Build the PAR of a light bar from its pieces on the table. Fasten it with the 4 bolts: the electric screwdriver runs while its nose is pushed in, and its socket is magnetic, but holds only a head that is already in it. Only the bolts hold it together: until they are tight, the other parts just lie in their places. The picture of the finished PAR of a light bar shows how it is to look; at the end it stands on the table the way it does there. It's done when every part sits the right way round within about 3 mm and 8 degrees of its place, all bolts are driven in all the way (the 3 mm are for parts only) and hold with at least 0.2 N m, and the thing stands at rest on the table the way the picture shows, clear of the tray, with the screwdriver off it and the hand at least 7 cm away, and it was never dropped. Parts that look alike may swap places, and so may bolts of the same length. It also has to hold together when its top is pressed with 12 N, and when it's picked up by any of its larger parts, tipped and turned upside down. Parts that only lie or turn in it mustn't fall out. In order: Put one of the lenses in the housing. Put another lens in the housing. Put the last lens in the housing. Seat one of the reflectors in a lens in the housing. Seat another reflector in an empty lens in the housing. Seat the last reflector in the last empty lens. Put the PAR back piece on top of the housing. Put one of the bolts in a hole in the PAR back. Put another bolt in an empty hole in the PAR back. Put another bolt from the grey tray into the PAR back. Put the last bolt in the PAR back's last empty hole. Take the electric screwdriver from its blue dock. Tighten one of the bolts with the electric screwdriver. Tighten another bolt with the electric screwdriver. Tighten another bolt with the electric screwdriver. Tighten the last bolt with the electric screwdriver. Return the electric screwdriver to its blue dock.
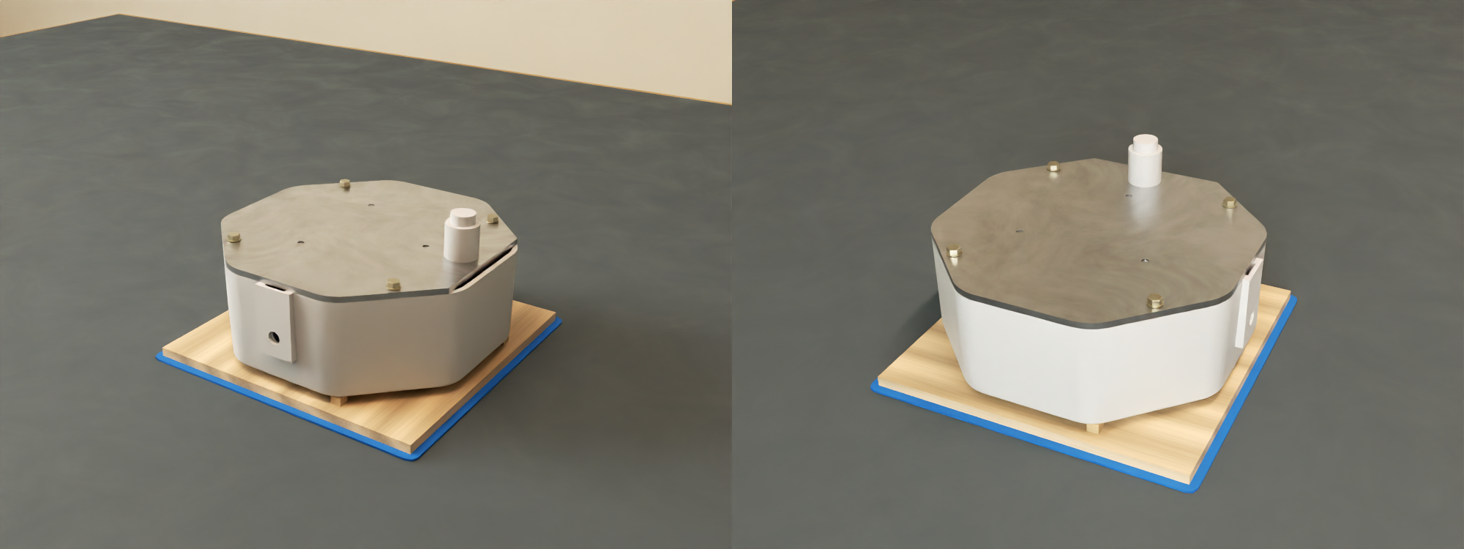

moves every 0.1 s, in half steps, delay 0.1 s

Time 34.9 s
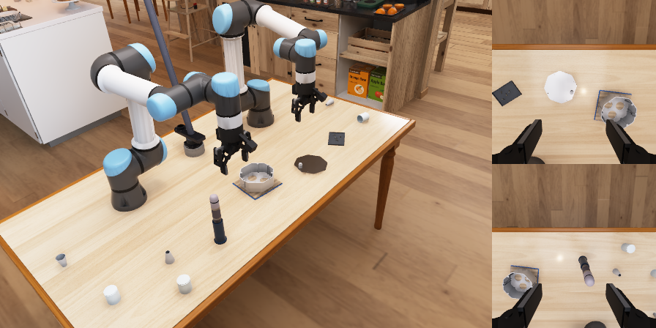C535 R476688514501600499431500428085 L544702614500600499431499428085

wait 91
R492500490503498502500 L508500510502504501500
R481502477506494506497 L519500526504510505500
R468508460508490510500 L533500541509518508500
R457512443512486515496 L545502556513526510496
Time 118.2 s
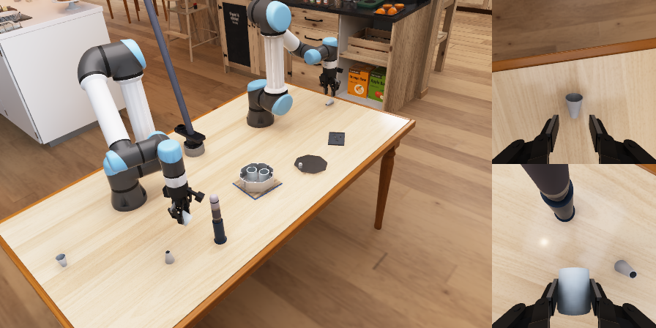C535 R427747528505600496462499408042 L597754769503600500561498421044

R561512573486520470500
R559518572486520470500
R559522569484520472500
R559526569483520473500
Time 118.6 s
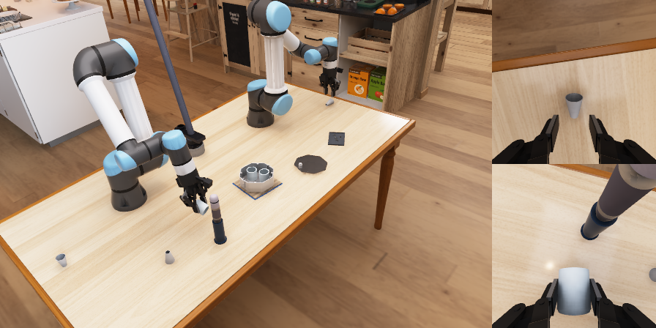C535 R440750544525595483447499415042 L597754769503600500561498421044

R556532565483518473500
R552542560482518472500
R547548557481518474500
R537546544485514479500
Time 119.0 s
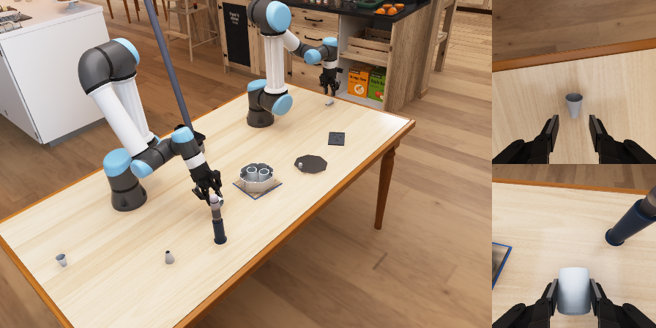C535 R452758558538586466435499424042 L597754769503600500561498421044

R523544528489510487500
R509532512495504492500
R502518504 L500500500
R500508500
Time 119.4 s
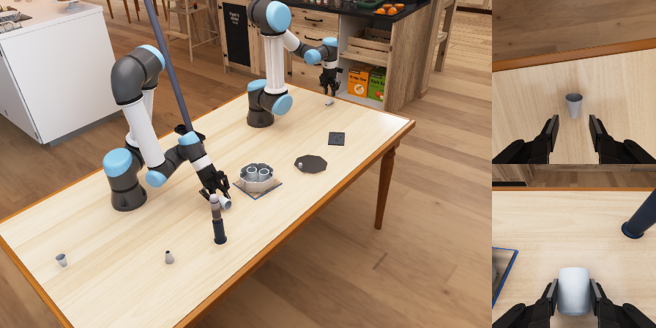C535 R456765563543580459430500428042 L597754769503600500561498421044

R501504498500500500524
hold
hold
hold
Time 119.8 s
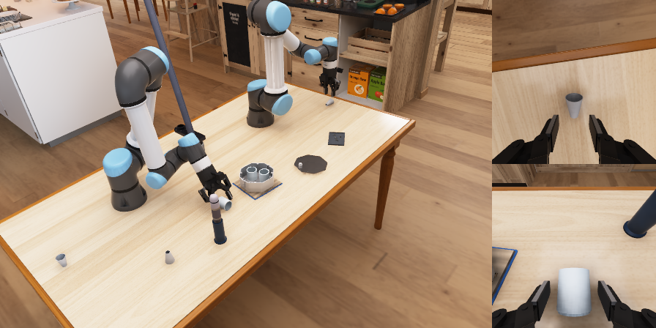C535 R457766563543580459431500428067 L597754769503600500561498421044

R500500500502500501500
R500500500506500506500
R501500498512500515500
R502500497520500521500
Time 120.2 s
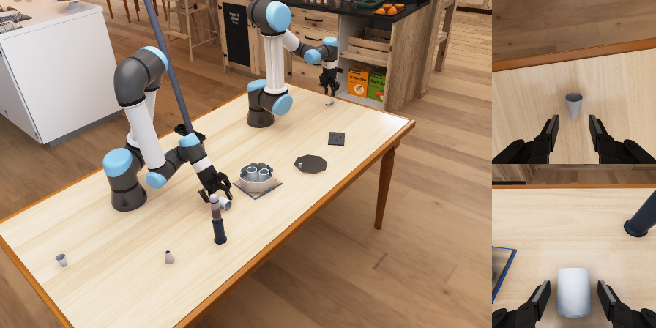C535 R457766563540583461431500428067 L597754769503600500561498421044

R502498497523500524500
R502498497527500526500
R504498498528500527500
R504496498525500527500
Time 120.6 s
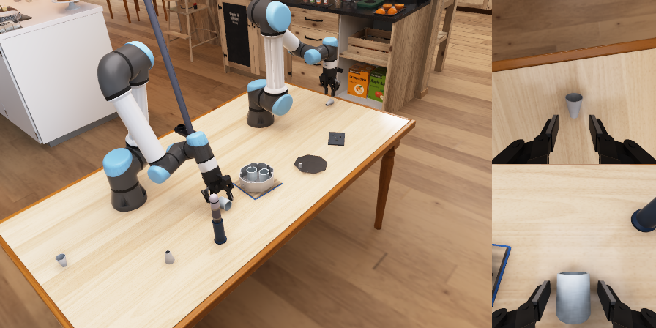C535 R457766562524594477431500428067 L597754769503600500561498421044

R502496497525500527500
R502496497527500526500
R502496497527500526500
R503498495527500528500
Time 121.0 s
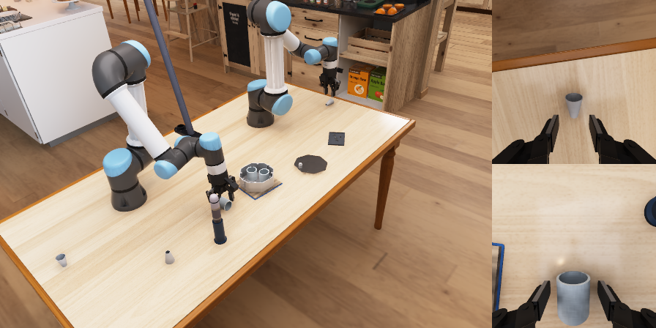C535 R458766561505600496431500428067 L597754769503600500561498421044

R505498496527500528500
R502498497525500527500
R502498497527500526500
R503498495527500526500
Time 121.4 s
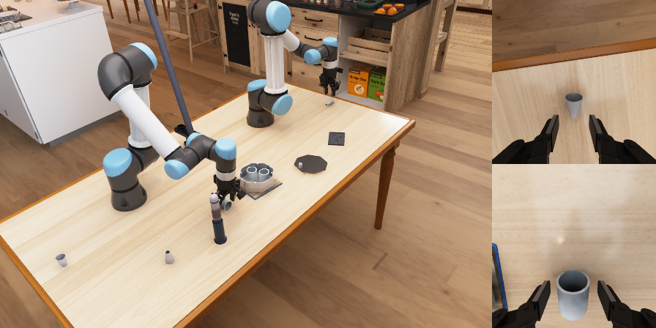C535 R459765560484598515431500428067 L597754769503600500561498421044

R505498496525500527500
R505500496525500527500
R503500495527500528500
R503498495527500528500
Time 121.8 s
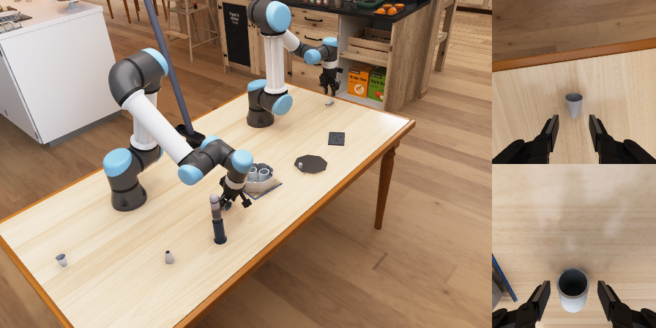C535 R460764559466588533431500428067 L597754769503600500561498421044

R504498498527500526500
R504498498527498526500
R505498496527498528500
R505498496525500527500
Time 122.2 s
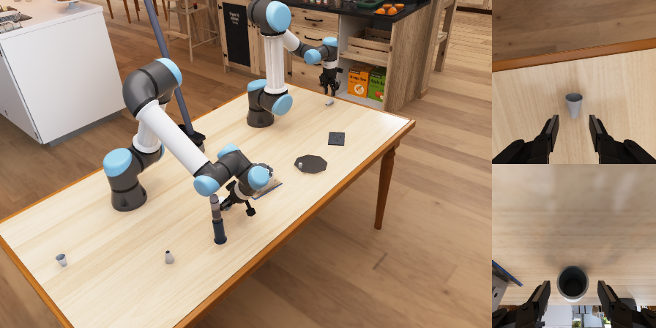C535 R460763559449571548431500427067 L597754769503600500561498421044

R503498495525500525500
R503498495520500521500
R502500497514500516500
R500502500507500507500
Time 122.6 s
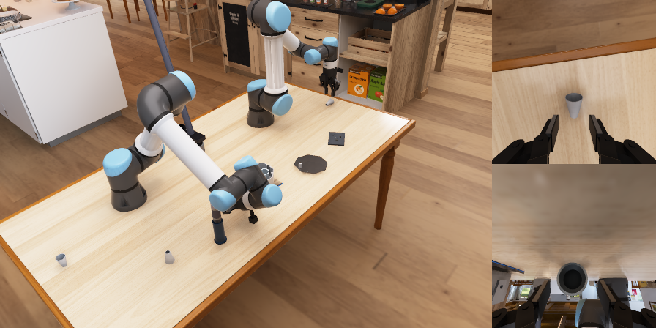C535 R461763558439555558431500428067 L597754769503600500561498421044

hold
hold
hold
hold
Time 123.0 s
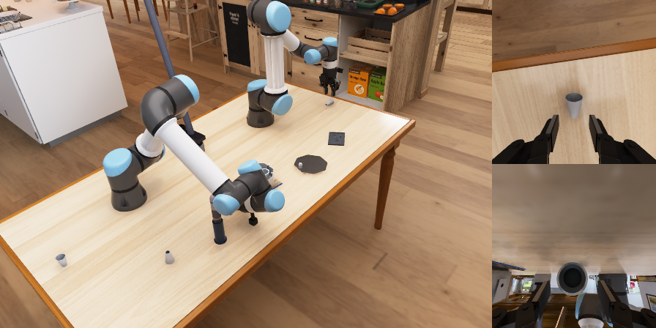C535 R461763558438551559431500428067 L597754769503600500561498421044

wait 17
R499502502
R495510509501500503500
R492516514
R494512510
R498502503500502500464
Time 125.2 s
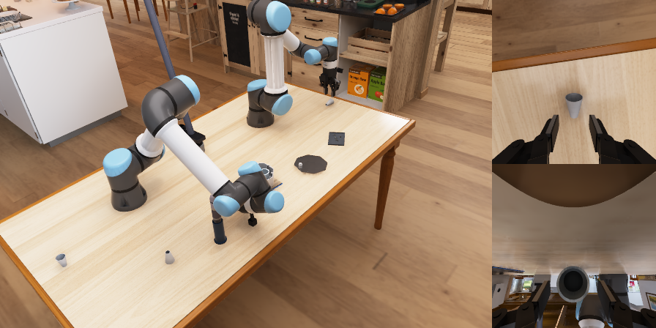C535 R460765560437550560431500428067 L597754769503600500561498421044

hold
R500500500
hold
hold
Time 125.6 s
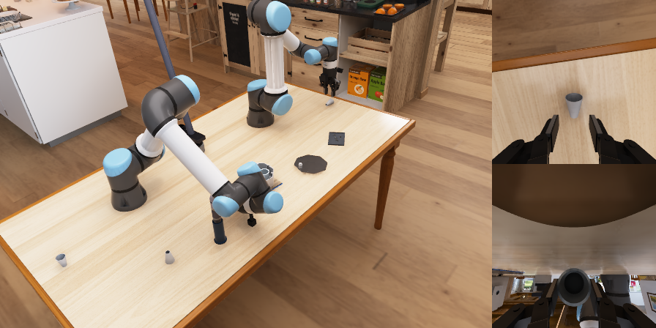C535 R460765560438550560430500428043 L597754769503600500561498421044

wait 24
R499486502498500499500
R501468503498502496500
R503458502491508492500
R504456505485516486500
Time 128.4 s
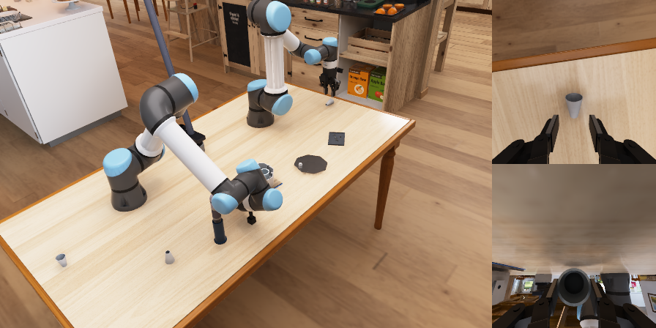C535 R460762560439551560430500429043 L597754769503600500561498421044

R509458508479522480500
R513462510476524481500
R513464510475524483500
R512464512475522483500
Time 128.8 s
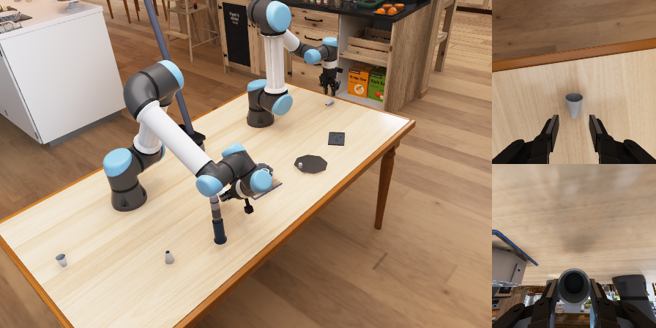C535 R462753562454566559420499440043 L597754769503600500561498421044

R514466516475522483500
R517468518474522484500
R519470519473522486500
R518474520472522488500
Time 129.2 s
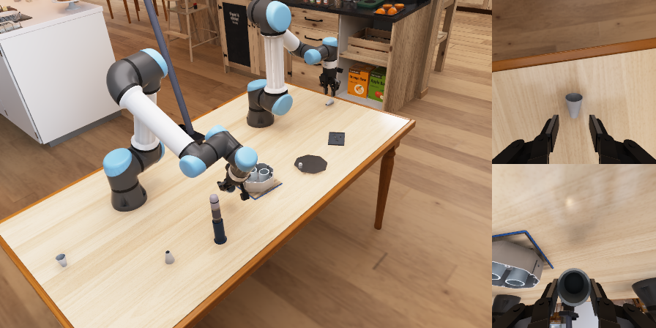C535 R465745565473582551411500454043 L597754769503600500561498421044

R520476524471524489500
R522478525471524489500
R524480526471522489500
R524486526472522492500
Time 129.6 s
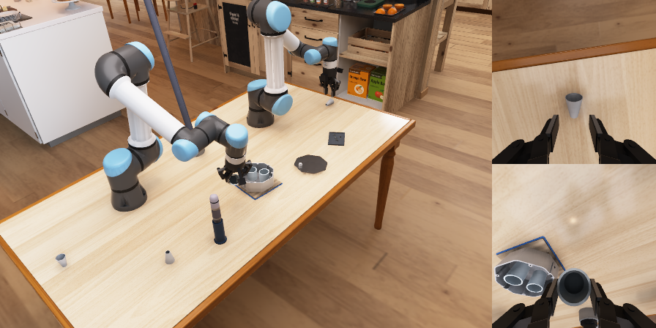C535 R469740570489593536404499471043 L597754769503600500561498421044

R523488528471522494500
R524490529469522493500
R525492527470522496500
R526496530471522498500
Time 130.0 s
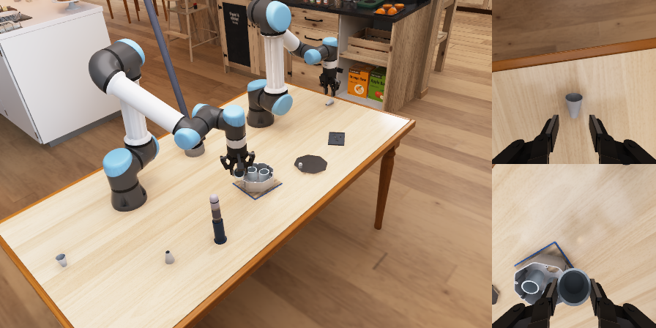C535 R475737577499599513401500490043 L597754769503600500561498421044

R526498530471522498500
R526500530469522500500
R524504529469522500500
R522508530470522503500
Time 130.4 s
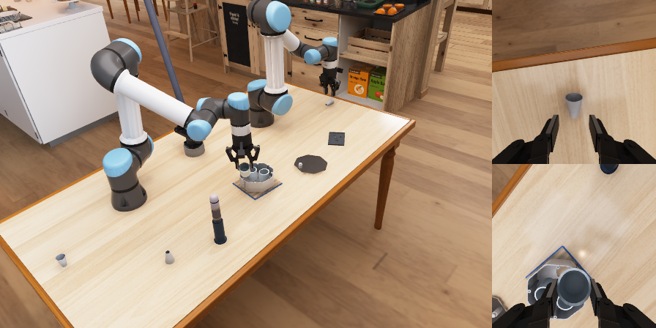C535 R481736584499600490400500508043 L597754769503600500561498421044

R520512529472520504500
R523516528471520506500
R520522524470522507500
R515526521471522508500
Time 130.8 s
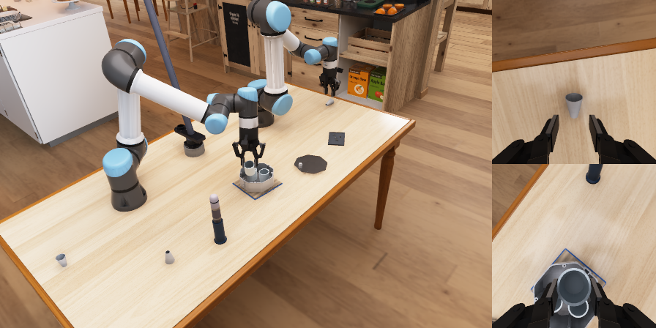C535 R486739590493595469403500524043 L597754769503600500561498421044

R511524516477518507500
R506520509482514506500
R502512504491508504500
hold
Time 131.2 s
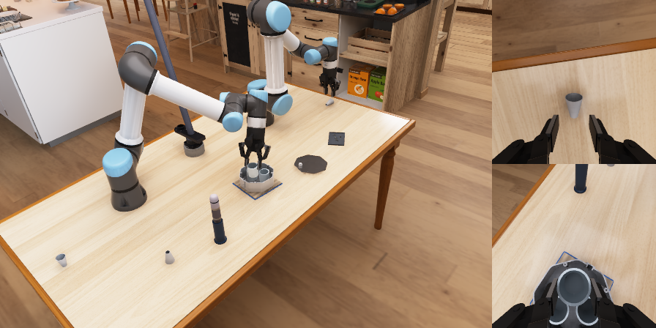C535 R488744593483588456407501536043 L597754769503600500561498421044

hold
hold
hold
hold
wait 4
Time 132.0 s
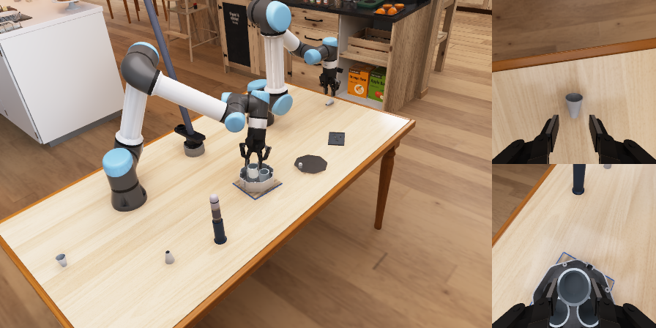C535 R488744593483588456407500536043 L597754769503600500561498421044

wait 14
R501506498
R501522498
R501538498503500499500
R501546498504500498500
R501546498504500498500
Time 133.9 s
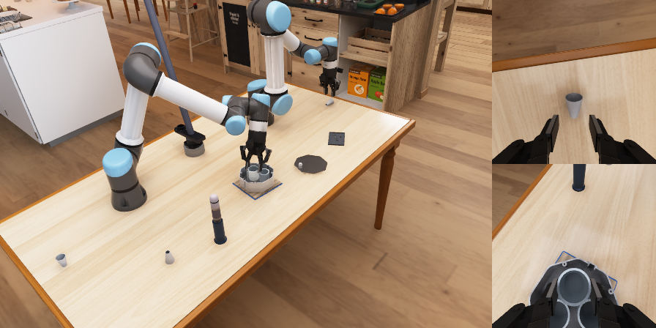C535 R488750592483589457407500537043 L597754769503600500561498421044

R501538498
R498526499
R500514500
R500504500
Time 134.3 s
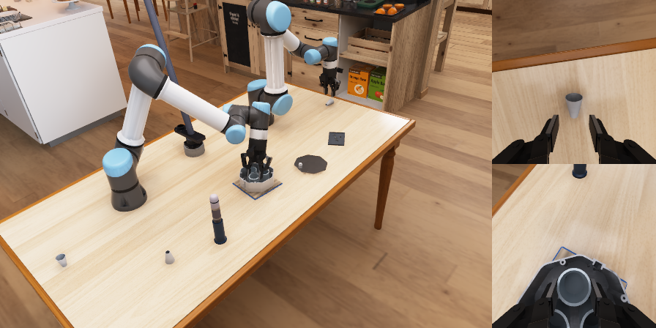C535 R488758592484589458407500537043 L597754769503600500561498421044

R500502500
R500504500
hold
R498504499
R498504499499500502500
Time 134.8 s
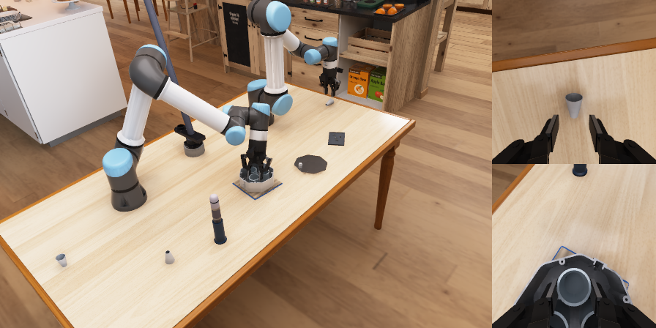C535 R488758592484589458407501537043 L597754769503600500561498421044

R499504497
R499506497496500502500
R498506499496500502500
R500506500496500502500
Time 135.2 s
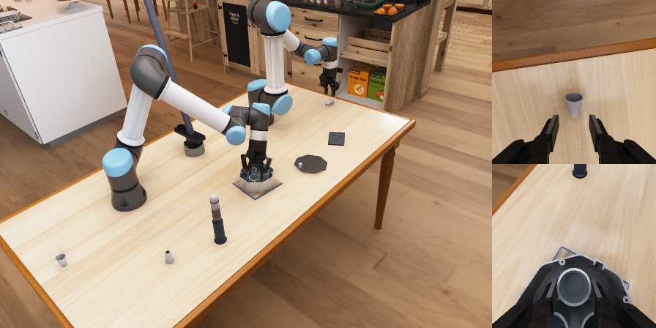C535 R488758592483588456407500536043 L597754769503600500561498421044

R502502501
hold
hold
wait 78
R500500500500500500514
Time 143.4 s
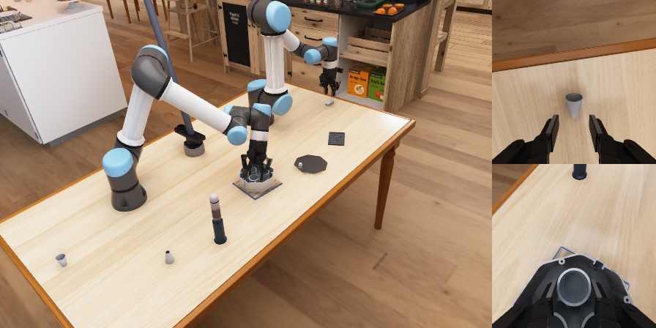C535 R488759592482588455407500537043 L597754769503600500561498421044

R500500500500500500507 L500508500
L499520497
R500490500 L496534495501498503500
R500472500 L496540495
